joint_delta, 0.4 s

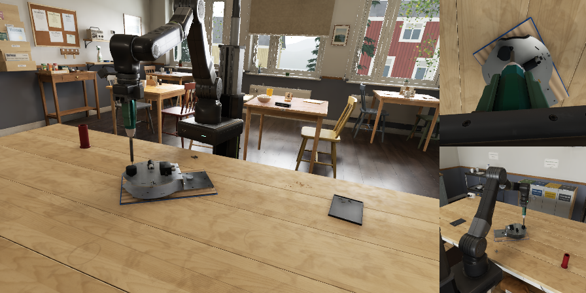R joints -17 47 60 -1 73 -97, 664 116 998, 0 -2 -100, -91 -41 1, 31. Torso joints 463. Base. Camera 1214 813 1227, -80 -50 -34, -55 84 5

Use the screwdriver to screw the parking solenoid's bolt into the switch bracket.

R493503488500509507490 B500500500
